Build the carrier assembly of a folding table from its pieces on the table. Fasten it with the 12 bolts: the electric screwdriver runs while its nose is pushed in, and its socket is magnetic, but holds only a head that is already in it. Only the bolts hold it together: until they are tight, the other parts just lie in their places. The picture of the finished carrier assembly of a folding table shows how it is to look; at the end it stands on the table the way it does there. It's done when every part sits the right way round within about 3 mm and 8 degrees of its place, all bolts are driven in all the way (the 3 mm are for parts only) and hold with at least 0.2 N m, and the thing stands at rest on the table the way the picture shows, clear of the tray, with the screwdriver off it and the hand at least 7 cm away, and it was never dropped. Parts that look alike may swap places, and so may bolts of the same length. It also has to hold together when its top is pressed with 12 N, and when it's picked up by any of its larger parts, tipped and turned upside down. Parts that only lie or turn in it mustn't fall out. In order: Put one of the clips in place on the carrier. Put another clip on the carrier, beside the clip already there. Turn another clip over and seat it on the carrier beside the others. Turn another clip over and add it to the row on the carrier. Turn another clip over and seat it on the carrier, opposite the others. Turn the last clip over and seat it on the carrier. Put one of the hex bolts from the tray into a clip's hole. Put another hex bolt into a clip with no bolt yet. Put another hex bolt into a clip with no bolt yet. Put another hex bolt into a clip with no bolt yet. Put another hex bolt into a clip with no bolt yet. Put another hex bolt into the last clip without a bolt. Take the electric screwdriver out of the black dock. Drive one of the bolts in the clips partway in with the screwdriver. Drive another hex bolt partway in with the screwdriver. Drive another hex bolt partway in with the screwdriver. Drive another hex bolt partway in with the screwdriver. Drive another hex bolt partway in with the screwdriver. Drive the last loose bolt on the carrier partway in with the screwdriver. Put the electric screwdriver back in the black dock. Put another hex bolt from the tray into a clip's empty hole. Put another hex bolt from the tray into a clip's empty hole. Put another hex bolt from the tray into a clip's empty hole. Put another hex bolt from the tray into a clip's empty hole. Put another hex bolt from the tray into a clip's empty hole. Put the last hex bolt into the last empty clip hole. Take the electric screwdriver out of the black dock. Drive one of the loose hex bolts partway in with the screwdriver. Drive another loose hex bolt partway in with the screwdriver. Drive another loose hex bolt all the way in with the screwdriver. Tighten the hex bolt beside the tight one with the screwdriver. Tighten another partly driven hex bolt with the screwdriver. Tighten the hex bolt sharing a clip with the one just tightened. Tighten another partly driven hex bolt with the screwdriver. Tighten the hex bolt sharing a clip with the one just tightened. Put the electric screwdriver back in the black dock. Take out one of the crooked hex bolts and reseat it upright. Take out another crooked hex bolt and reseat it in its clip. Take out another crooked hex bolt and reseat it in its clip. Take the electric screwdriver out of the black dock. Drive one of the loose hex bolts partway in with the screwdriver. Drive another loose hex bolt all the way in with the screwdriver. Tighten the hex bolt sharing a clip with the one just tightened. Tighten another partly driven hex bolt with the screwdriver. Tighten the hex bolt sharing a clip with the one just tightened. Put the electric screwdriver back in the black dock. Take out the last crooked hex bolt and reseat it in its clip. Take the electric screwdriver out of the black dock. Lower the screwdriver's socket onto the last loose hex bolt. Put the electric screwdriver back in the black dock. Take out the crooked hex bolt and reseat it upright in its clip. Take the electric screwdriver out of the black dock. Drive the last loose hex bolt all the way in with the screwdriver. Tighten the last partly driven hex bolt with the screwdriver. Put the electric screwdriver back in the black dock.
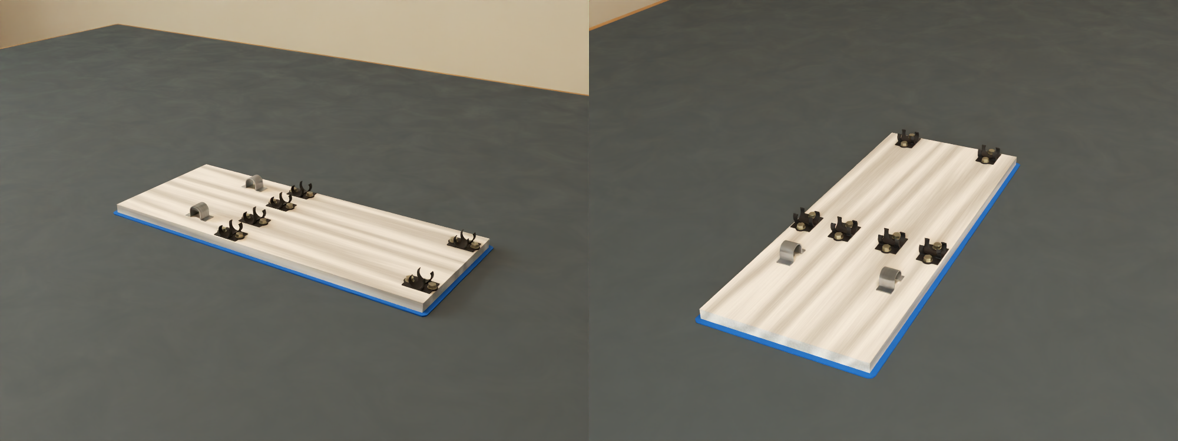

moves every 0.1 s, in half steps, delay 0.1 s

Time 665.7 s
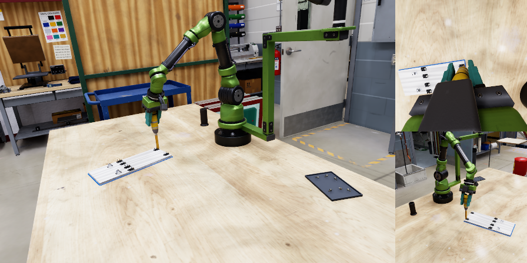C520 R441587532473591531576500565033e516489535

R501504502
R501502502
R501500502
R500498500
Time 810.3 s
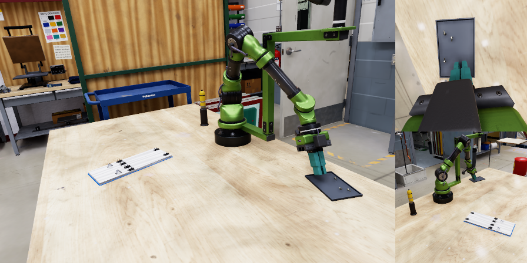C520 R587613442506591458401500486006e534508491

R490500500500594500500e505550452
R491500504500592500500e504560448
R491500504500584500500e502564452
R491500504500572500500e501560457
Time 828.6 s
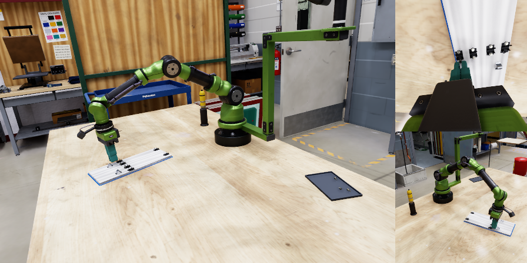C520 R403614499506600505564500423005e469526514

R500504500
hold
hold
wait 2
Re507504485
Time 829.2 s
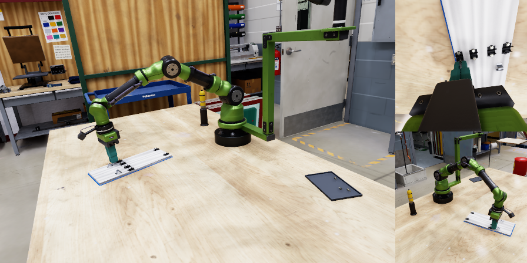C520 R403614499506600505564500423005e469526514

hold
hold
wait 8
R500502500
R500506500
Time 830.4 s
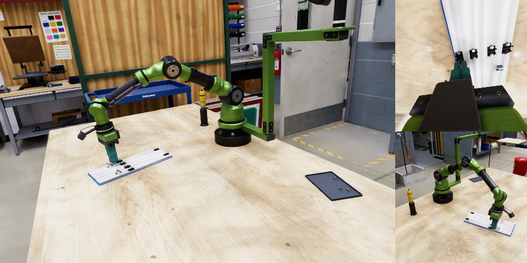C520 R403614499506600505564500423005e470527512

hold
hold
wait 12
R500500500500502500500
R500500500500506500500
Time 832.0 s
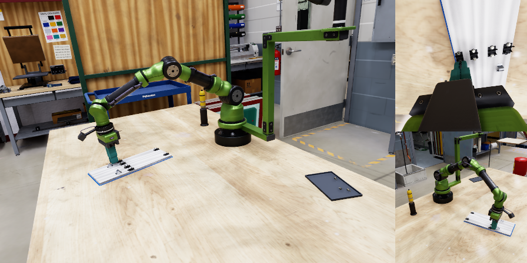C520 R403615499506600505563500423005e470527512

R498500501500508500500
R498500501500506500500
R500502500500504500500
R500504500
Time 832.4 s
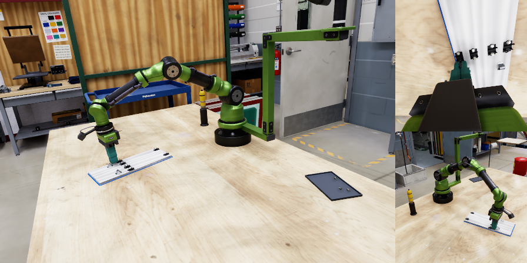C520 R403615499506600504560500420005e470527512

R500506500
hold
R500504500
hold
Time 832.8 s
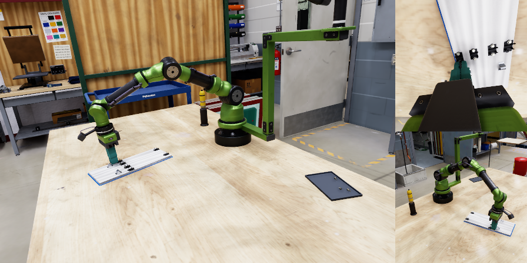C520 R403616499506600504559500419005e469528512

hold
hold
Re505508484
hold
hold
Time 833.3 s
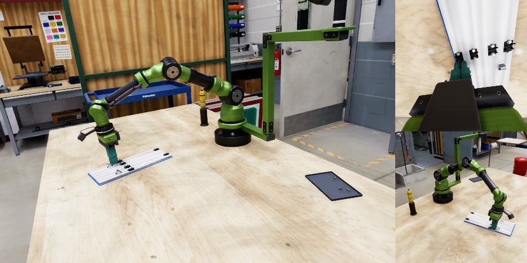C520 R403616499506600504559500420005e470529510

hold
hold
R500502500
R500502500500500500514
R500502500500500500508
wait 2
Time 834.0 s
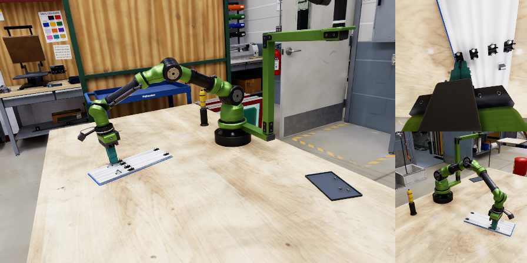C520 R403616499506600505559500420007e470529510

hold
hold
R499498498
R499496498
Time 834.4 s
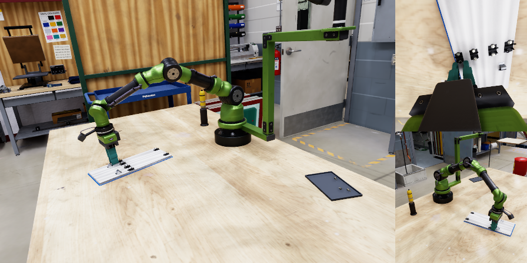C520 R403616499506600504559500420013e470529510

R500492500
R500486500
R499484498
R499488498
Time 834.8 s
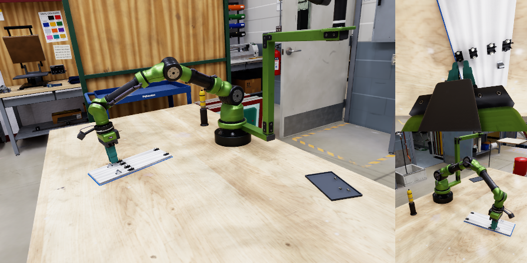C520 R403613499506600504559500420013e470528510

R500492500
hold
hold
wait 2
Re503506488
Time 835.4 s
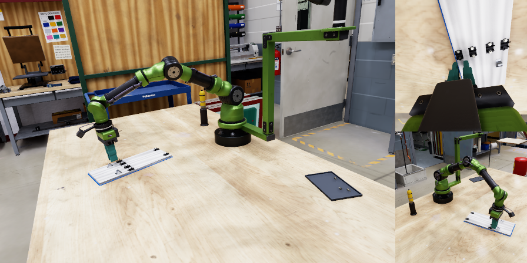C520 R403612499506600504559500420013e471527510

hold
hold
hold
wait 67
R500496500
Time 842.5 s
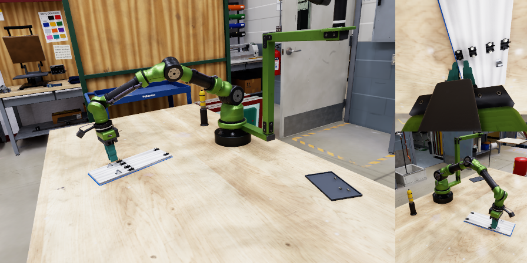C520 R403612499506600504559500420013e471528509

R500490500
R499480498
R500468497500498500500
R507466493500490500500
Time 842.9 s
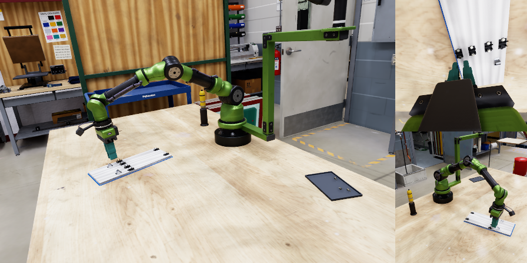C520 R403608499506600504560500420013e472526509

R517476483498478501500
R532490469497460502500
R547496456495442504500
R557500446495432504500
